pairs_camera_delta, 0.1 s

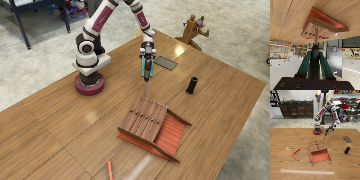R 60 -76 942, -4 94 -33, 100 6 5, 29. Camera 829, 8 -69 -72

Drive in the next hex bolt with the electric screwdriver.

position x=+2 y=+7 z=-18 rotation rx=+7.8 ry=+1.2 rz=-0.9 grip=-29
